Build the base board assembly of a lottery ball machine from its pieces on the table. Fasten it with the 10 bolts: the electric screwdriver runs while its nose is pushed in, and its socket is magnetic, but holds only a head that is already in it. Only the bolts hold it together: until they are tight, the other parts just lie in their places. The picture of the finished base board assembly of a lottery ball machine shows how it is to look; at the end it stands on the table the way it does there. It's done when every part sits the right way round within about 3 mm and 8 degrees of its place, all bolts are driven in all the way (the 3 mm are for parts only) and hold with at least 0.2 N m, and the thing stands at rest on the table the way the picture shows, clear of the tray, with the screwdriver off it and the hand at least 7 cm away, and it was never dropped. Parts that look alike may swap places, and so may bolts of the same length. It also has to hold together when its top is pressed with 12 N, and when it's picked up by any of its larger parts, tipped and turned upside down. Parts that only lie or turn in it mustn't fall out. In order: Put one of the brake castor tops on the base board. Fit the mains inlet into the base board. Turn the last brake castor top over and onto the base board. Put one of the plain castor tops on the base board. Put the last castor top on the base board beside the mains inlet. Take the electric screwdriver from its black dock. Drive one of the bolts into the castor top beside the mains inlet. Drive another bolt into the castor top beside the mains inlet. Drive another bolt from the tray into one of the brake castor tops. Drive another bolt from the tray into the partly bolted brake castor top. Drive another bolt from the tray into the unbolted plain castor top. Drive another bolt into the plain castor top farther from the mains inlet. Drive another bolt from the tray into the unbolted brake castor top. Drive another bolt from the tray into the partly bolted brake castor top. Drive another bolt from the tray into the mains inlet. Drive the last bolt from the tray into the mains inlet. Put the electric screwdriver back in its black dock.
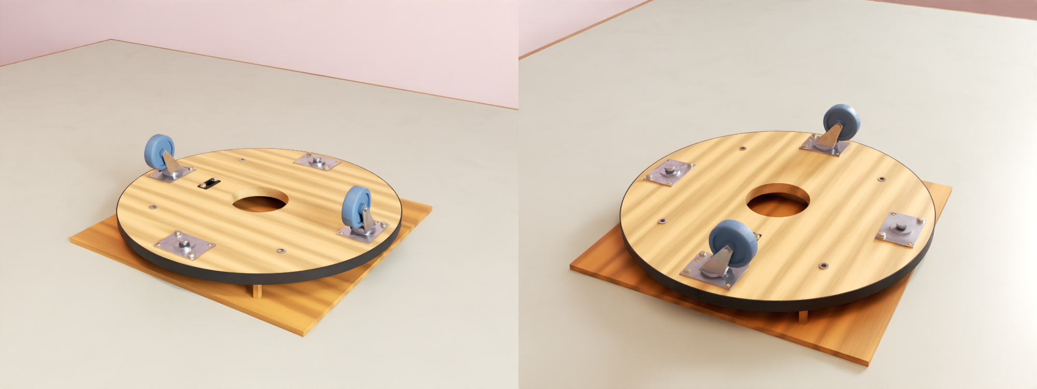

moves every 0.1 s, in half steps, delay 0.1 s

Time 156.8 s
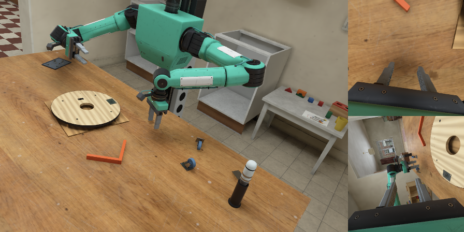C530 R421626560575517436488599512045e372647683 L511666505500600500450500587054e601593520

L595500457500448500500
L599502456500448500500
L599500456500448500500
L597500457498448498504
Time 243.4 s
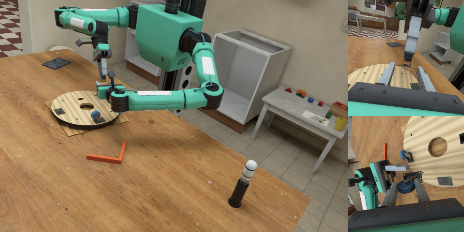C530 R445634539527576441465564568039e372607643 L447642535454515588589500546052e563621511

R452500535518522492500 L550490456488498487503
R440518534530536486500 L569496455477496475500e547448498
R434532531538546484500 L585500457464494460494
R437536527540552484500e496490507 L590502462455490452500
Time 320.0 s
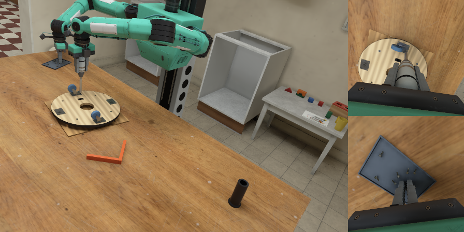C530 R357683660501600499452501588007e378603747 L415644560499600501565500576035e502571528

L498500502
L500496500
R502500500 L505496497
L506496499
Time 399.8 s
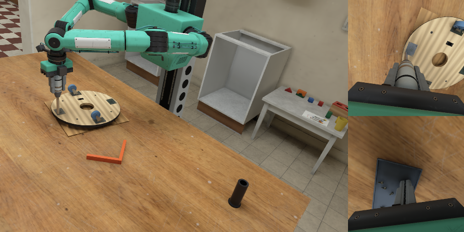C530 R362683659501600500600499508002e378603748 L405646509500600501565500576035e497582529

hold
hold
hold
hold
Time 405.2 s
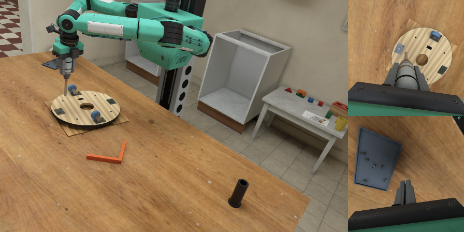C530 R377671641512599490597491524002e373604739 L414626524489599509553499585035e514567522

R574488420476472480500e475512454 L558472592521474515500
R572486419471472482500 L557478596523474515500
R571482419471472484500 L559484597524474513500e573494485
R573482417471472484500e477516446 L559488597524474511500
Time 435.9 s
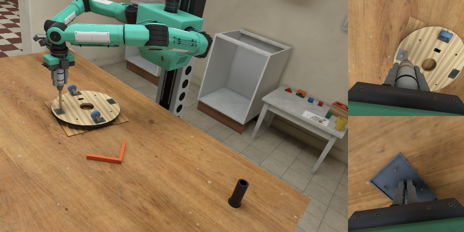C530 R351683652501600499437501577006e374605740 L404644521501600501565499576035e496577531

L503496503
L500496502
L502498498
L505498497
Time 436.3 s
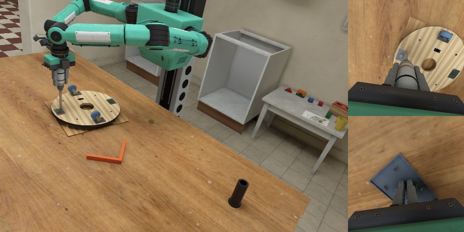C530 R351683652501600499437501577007e374605740 L404644521500600501565499576035e497577530

L506498501
L505496503
L503496503498500500500
L502496500
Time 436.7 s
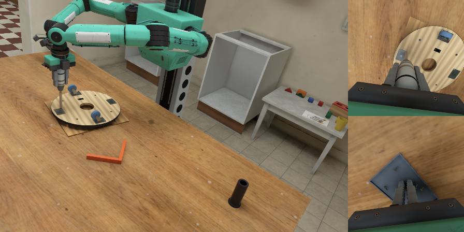C530 R351683652501600499437501577007e374605740 L405645521500600501565500576035e497577530

hold
hold
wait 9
R502500500500500500493
L504500501
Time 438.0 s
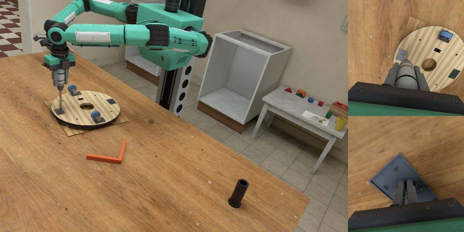C530 R351683652501600499437501577007e374605740 L404645521500600501565500576035e497577530

L502502500
L502502498
L502500498
L504500499
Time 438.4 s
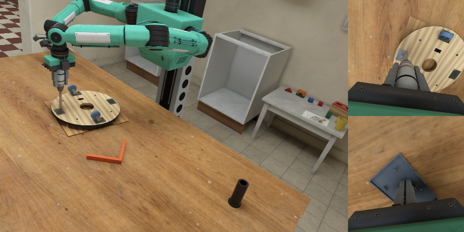C530 R351683652501600499437501577002e374605740 L404645521500600501565499576035e497577530

L506500501
L503500503
L502500502
L502502502
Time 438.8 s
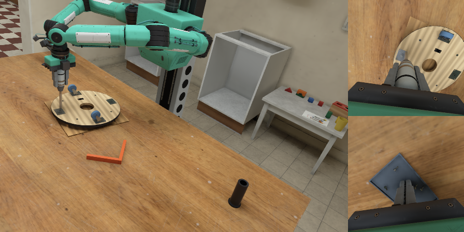C530 R351683652501600499437501577002e374605740 L404645521499600500565500576035e497577530

L504506501
L504508499
L504508499
L504508499
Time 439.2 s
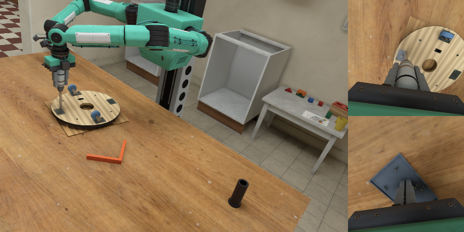C530 R351683652501600499437501577002e374605740 L404646521500600500565500576035e497577530

L504508501
hold
hold
hold
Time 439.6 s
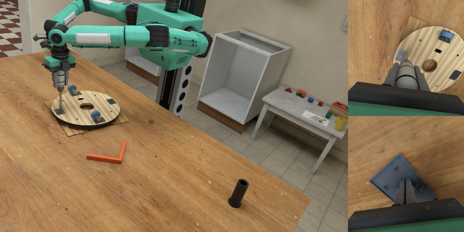C530 R351683652501600499437501577002e374605740 L404646521499600500565500576035e497578530

hold
hold
hold
hold
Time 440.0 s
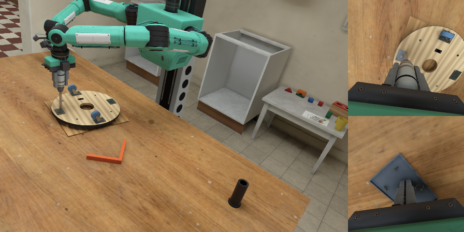C530 R351683652501600499437501577002e374605740 L404646521499600500565500576035e497578530

L504506501
hold
hold
L504506499
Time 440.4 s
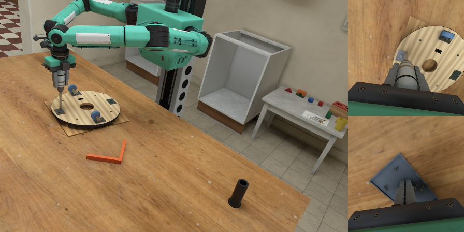C530 R351683652501600499437501577002e374605740 L404646521499600500565500576035e497578530

hold
hold
L504508499
hold
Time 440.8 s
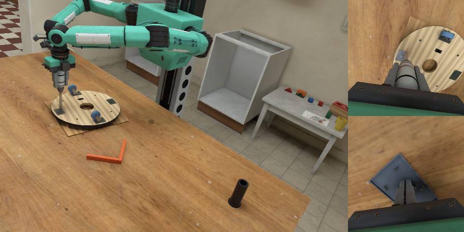C530 R351683652501600499437501577002e374605740 L404646521499600501565500576035e497578530

hold
L504506501
hold
L502508500
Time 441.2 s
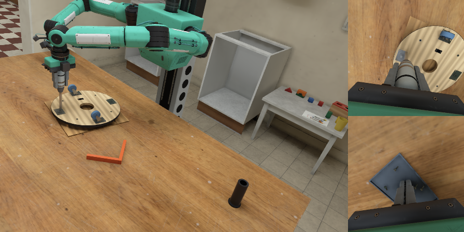C530 R351683652501600499437501577002e374605740 L404647521499600501565500576035e497578530

hold
hold
hold
hold
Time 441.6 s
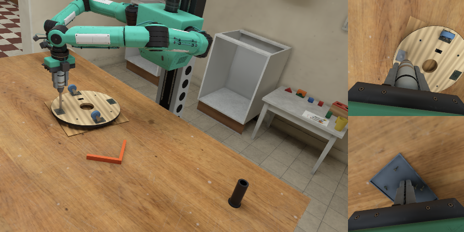C530 R351683652501600499437501577002e374605740 L404647521500600501565500576035e497578530

hold
L504508501
hold
hold
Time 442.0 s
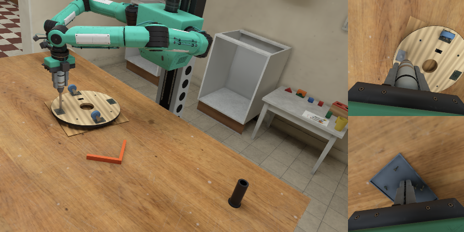C530 R351683652501600499437501577002e374605740 L404647521500600500565500576035e497578530

hold
hold
hold
hold
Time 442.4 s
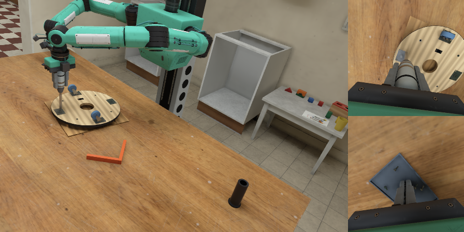C530 R351683652501600499437501577002e374605740 L404647521500600500565500576035e497578530

hold
hold
hold
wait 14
R504494501 L504500501
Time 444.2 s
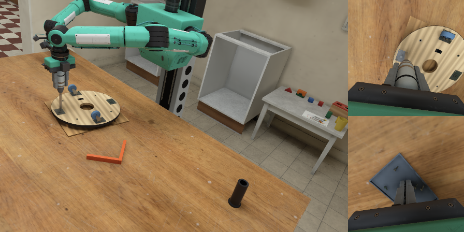C530 R351683652501600499437501577002e374605740 L404647521500600500565500576035e497578530

R504480499 L504488501
R514464491498502500500 L505468503
R531456478497508497500 L510444508502496502500
R551456462495518493500 L520422523505492505500
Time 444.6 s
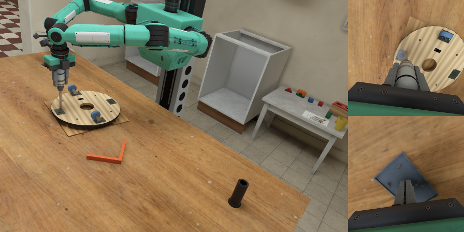C530 R352678651502600499438502578002e374605741 L405643521500600501565500576035e497577530

R569462445492528488500 L532422540510486510500
R579470435490536481500 L542434554514480513500
R583476430489540477500 L551446566516478514500
R583480428489546473500 L558458574517476514500e577470474
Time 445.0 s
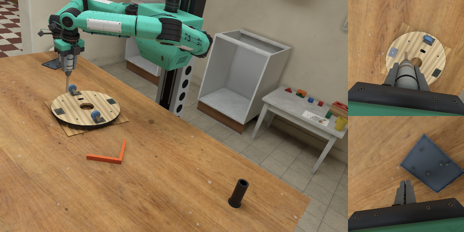C530 R369670636513599490462514591002e371606734 L413627533490599509553498584035e512566524

R585484428490550471500 L559466576521474517500
R585486428491552467500e484508462 L559474578523472515500
R583486426491552465500 L561482580524472513500e574494479
R579486425495550464500 L560488582524474513500
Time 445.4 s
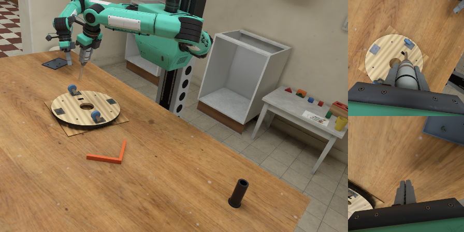C530 R385668622527594478499524597002e368607728 L424622547478596519538491592035e526563520

R583488426498548461500 L562492585524476513500
R585490426499546459500 L560506582524478511500e560504488
R585490428500544461500 L555518579523480509500
R582490432502540464500 L543530566519484506500
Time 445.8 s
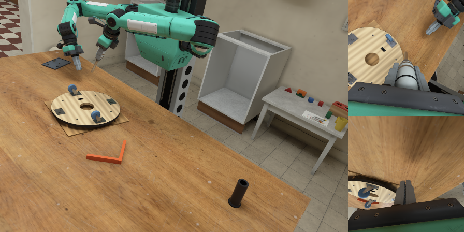C530 R403665606543583464539518590002e365611718 L437623565465589529523478595035e541562517

R580488433503534466500 L525542546513488505500
R570490439504526470500 L511544527507494504500
R558492449503518478500 L503534515503498503500
R544498465501512486500 L501518506502498500500
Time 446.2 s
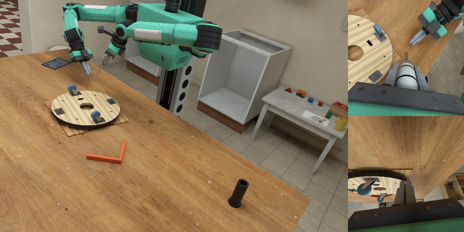C530 R419663592553573456561503579002e363616706 L441631574460585534517470594035e545564515

R531506478500506492500 L502504502
R519510490
R509506498500502500500e498498491
hold
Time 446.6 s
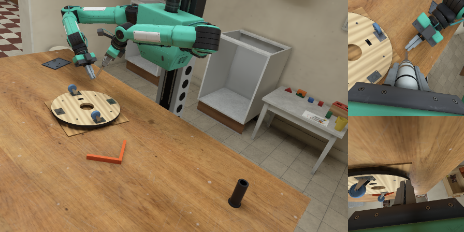C530 R424665587555570454565499576002e362620700 L441633574460585534516470594035e544566515

hold
hold
hold
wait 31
L504504501505500505500e507510495
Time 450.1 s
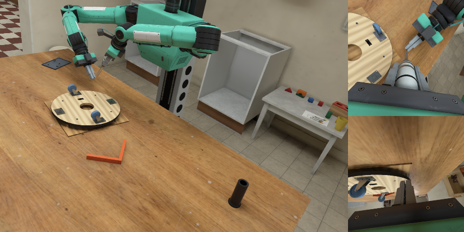C530 R424665587554570454565499576002e362619700 L441633574460585534516470594035e544566515

L504514499508500510500
L505522497511500515500
L502526498515500517500
L500522500512500513500
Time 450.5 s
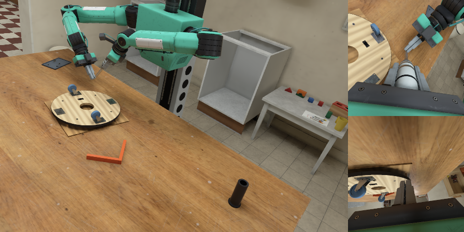C530 R424665587554570454565499576002e362618700 L441637574454579540519465592035e547570513

R502496500 L497514503505500507500
L496504507
L500498508
L501498504
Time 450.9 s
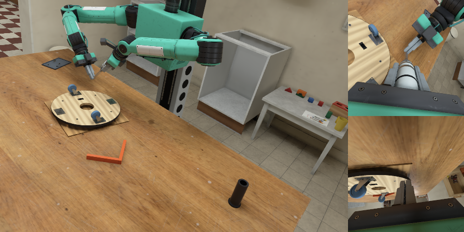C530 R424665588554571454565499576002e362618700 L440640574450576542520463591035e549576511

L500500498
L502500498
L505500503
L505498505500500500500
